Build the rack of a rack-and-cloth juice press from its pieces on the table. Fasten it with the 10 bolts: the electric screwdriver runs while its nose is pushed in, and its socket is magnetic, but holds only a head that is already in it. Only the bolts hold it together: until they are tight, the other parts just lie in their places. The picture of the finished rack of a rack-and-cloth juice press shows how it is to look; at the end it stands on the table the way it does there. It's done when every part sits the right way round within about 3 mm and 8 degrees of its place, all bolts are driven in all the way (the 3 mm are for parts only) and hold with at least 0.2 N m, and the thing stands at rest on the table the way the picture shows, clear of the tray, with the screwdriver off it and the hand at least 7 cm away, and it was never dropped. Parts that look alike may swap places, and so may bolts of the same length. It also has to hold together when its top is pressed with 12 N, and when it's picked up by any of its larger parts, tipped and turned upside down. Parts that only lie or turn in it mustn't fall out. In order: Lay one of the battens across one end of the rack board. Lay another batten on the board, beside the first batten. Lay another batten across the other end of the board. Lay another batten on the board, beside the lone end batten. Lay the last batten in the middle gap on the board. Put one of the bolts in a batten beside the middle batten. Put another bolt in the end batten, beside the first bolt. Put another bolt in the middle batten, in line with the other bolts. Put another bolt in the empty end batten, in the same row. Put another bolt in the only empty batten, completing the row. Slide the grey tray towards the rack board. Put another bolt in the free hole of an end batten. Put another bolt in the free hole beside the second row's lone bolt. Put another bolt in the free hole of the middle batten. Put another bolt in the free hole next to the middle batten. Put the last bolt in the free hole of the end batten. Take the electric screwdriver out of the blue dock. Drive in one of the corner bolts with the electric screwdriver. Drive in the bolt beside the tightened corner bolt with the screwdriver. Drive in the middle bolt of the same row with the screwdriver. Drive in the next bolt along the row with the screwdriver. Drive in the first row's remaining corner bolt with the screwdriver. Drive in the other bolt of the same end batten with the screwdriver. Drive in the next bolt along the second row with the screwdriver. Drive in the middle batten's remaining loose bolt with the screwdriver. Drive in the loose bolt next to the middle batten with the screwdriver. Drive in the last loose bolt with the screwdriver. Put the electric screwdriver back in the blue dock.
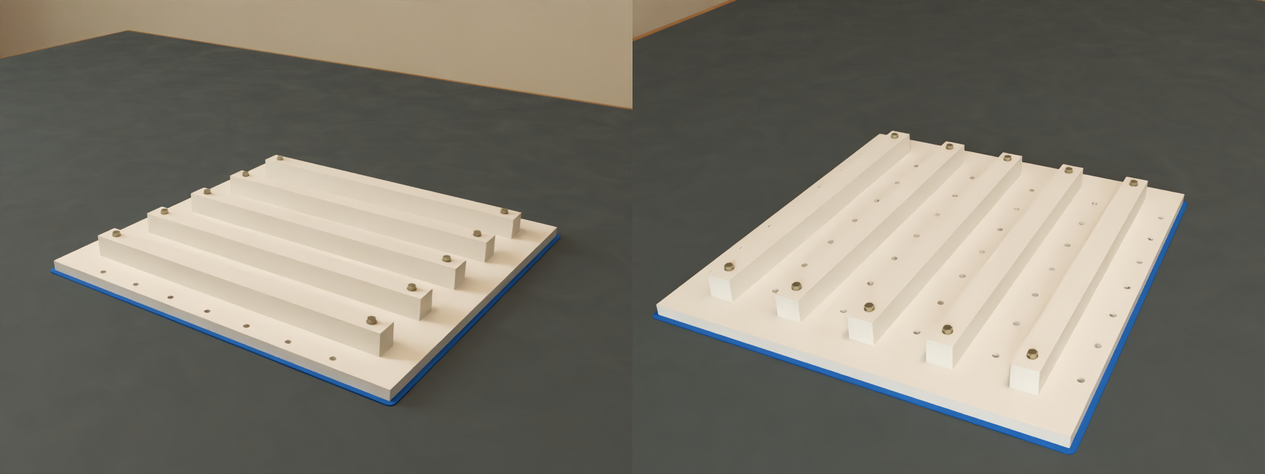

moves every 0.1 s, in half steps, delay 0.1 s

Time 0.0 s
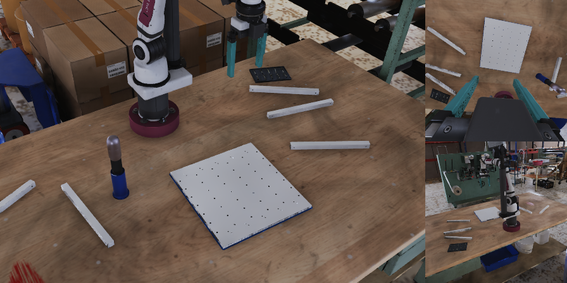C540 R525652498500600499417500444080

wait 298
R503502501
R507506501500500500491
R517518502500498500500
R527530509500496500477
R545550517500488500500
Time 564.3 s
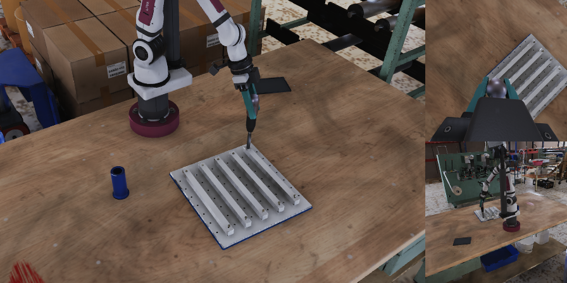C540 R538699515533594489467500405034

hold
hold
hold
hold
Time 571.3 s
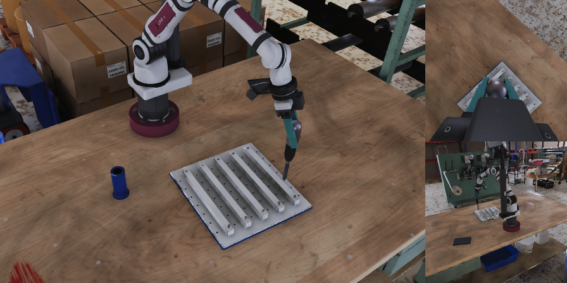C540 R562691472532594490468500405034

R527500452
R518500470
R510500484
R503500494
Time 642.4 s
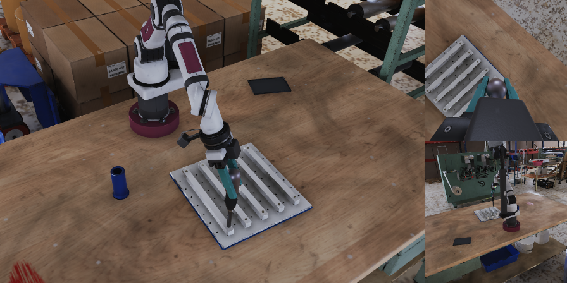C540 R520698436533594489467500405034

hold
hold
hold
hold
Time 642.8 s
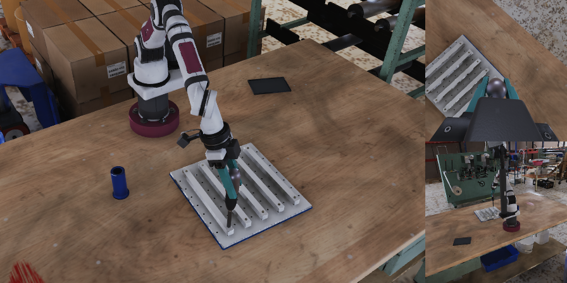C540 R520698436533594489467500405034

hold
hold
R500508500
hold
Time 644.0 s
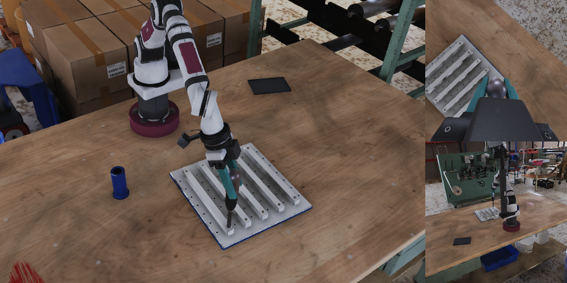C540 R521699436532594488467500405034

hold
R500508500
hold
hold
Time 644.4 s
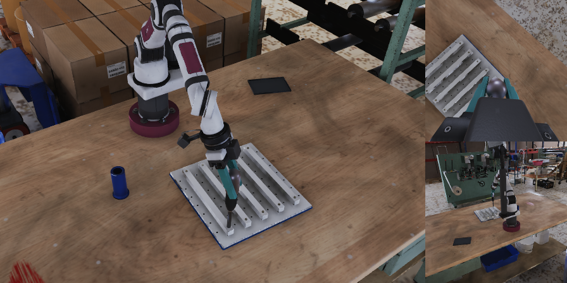C540 R521699436532594489467500405034

hold
hold
hold
R500508500
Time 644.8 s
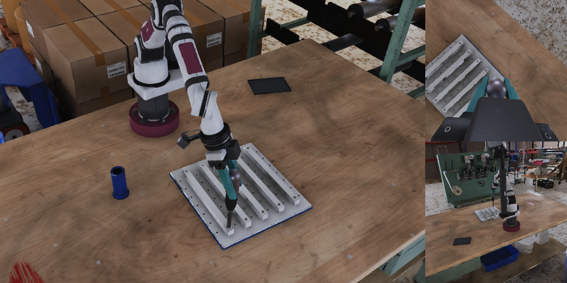C540 R521699436532594489467500405034

hold
hold
hold
hold
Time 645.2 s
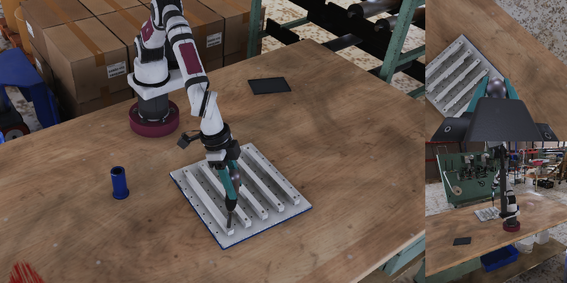C540 R521699436533594489467500405034

hold
R500508500
hold
hold
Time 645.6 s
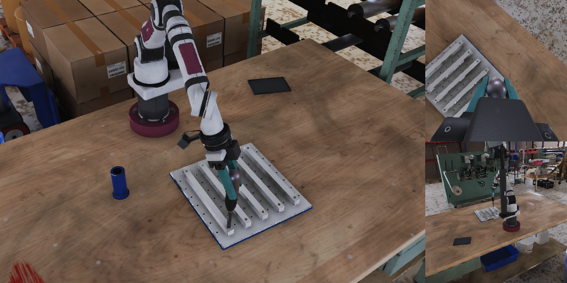C540 R521699436533594489467500405034

hold
hold
R500508500
hold
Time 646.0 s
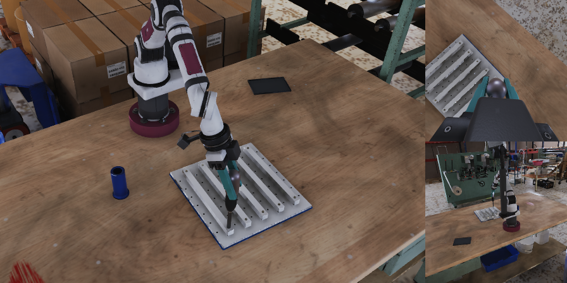C540 R521699436533594489467500405034

hold
hold
hold
hold
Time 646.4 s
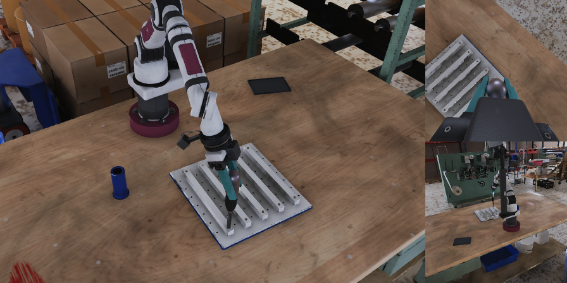C540 R521699436533594489467500405034

R500508500
hold
hold
hold
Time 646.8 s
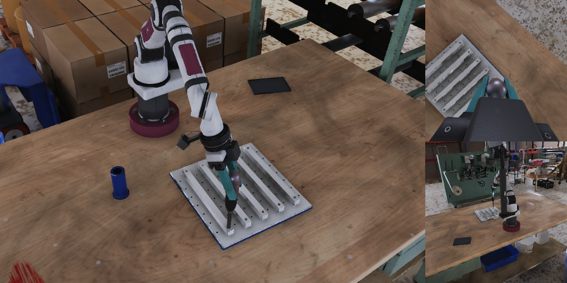C540 R520699436533594489468500405034

hold
R500508500
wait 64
R500504500
R498498501
R499490503
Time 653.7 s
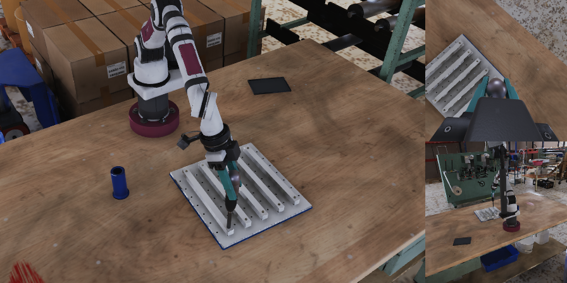C540 R520699436533594489467500405034

R497476504
R493448504
R481426507500502500500
R456428518497506499500
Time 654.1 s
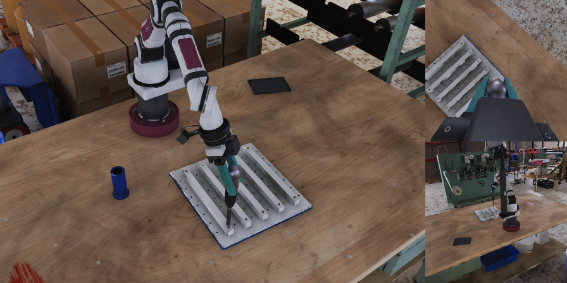C540 R520694437532594488467500405034

R432440529497510499500
R415454535500514500500
R407464539503514501500
R402468542503516501500
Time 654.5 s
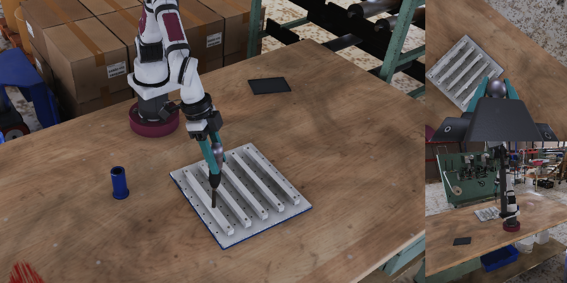C540 R507682441532593485461498408034

R401470544501516502500
R402472546501518502500
R402476546501520502500
R403480543501522502500
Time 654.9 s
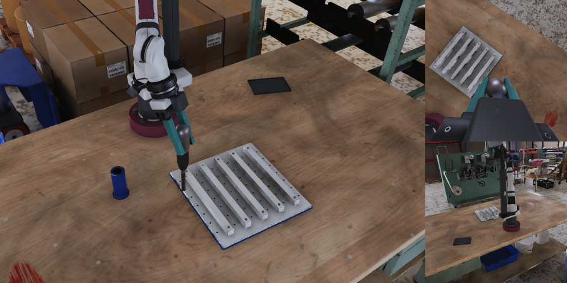C540 R488676450531593481451498413034

R403486543499524503500
R400490543499526503500
R397490540501528502500
R395490541501530502500
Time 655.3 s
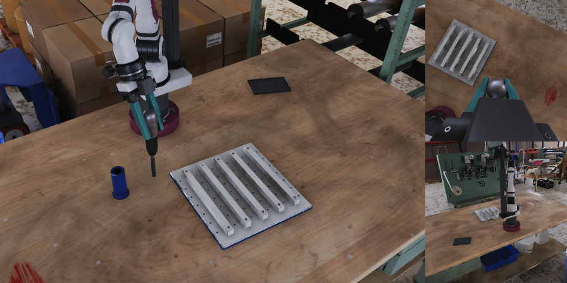C540 R468673459527593475437497423034

R399494541501530502500
R414510538504526500500
R435524531506520499500
R461528520
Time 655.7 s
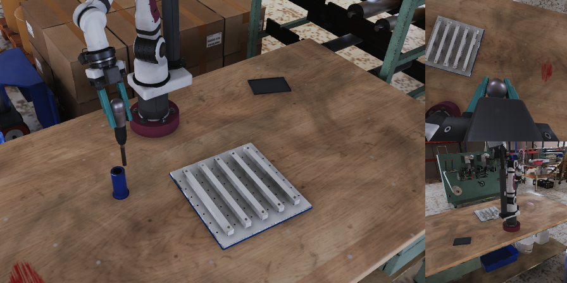C540 R448673467522593471423498436034

R482524509504504503500
R495516503
R500508500
hold
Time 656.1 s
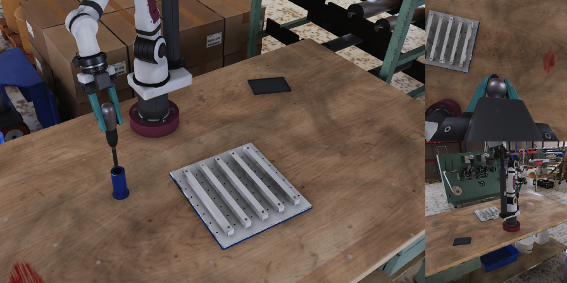C540 R443678469520594472420500440034

hold
hold
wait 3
R500500500499500498500
hold
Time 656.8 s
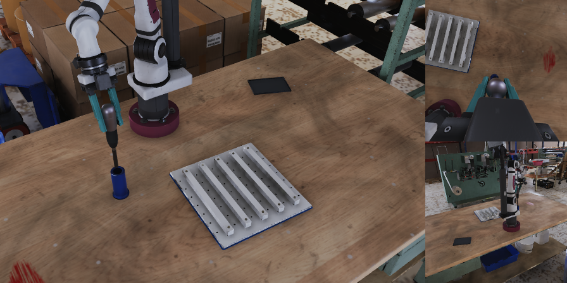C540 R443678469520594472420500440034

hold
hold
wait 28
R499502503
R497510504
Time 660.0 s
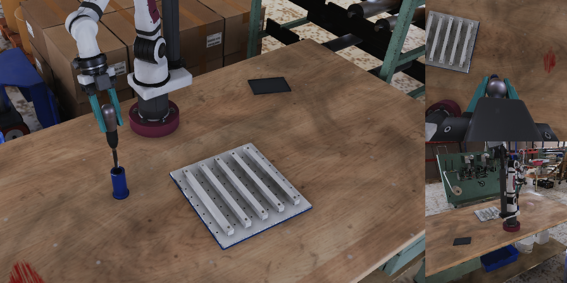C540 R443679469521594472420500440034

R497524504
R499538503
R499550503
R499560503
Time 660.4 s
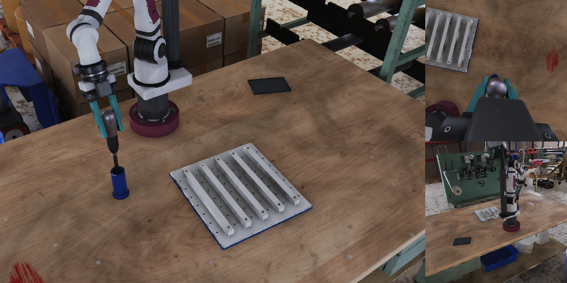C540 R442685470521594472420500440034

R499562503
R500560500
R499552498
R502542499
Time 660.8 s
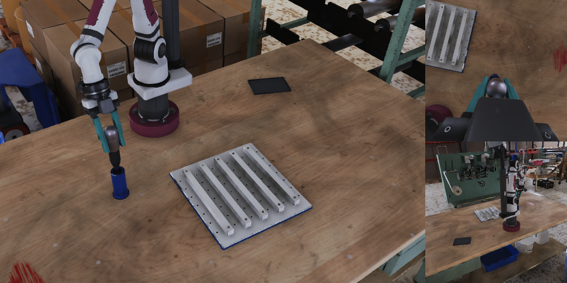C540 R442696470521594472420500440034

R500530500
R501520502
R499512503
R498506501
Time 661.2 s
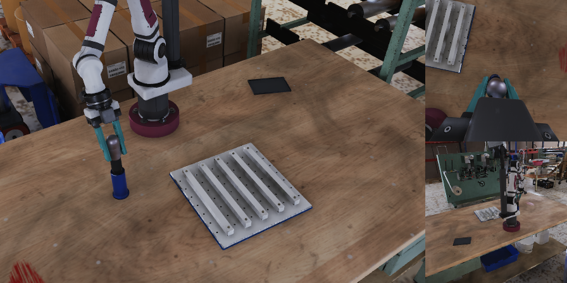C540 R443704470522593472420500440034

R498504501
hold
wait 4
R498506501501500502524
hold
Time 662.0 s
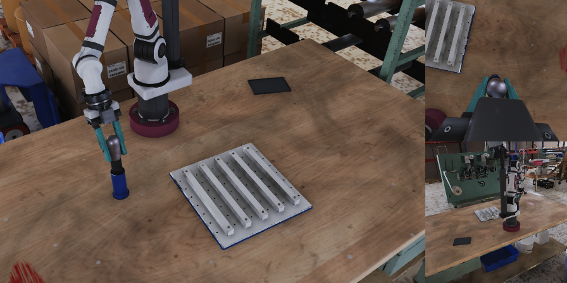C540 R443704470522593472420501440034

hold
hold
R500500500501500502500
hold
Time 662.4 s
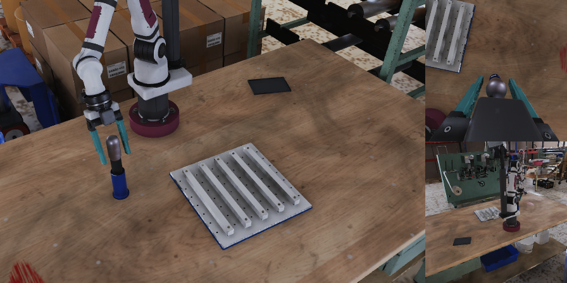C540 R442705470521594472420500440058

R500496500
R500490500
R500480500
R498464501500500500505
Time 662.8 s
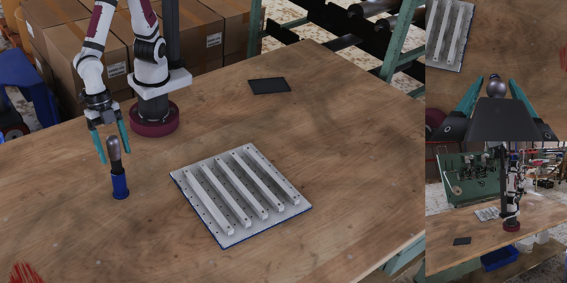C540 R442704470521594472420500440058

R497450499
R500440500
R502436499500500500497
R502440499
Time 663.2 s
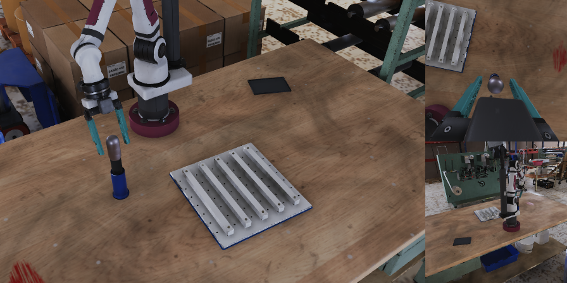C540 R442694470521594472420500440063

R502452499
R502468499
R502482499
hold
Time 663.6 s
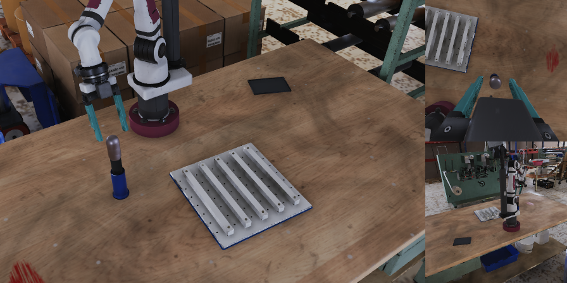C540 R443684470520594472420500440060

hold
hold
hold
hold
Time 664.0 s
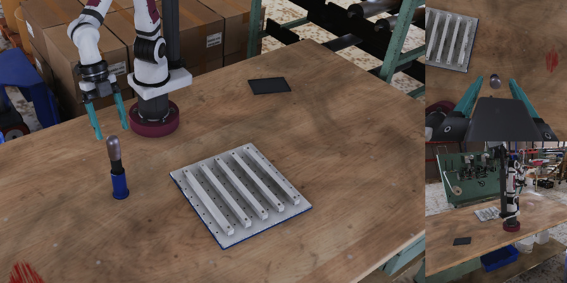C540 R443683470521594472420500440060

hold
hold
hold
hold
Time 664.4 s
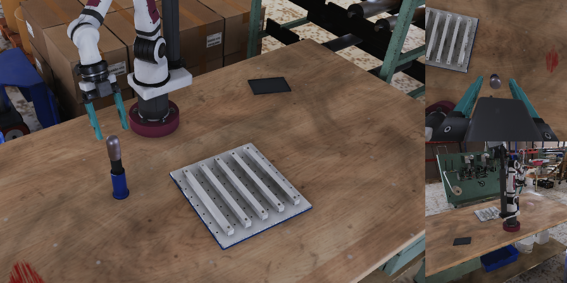C540 R443683470521594472420500440060

hold
hold
hold
hold
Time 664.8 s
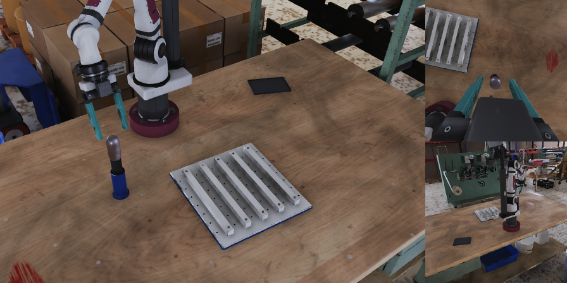C540 R443683470521594472420500440060

done
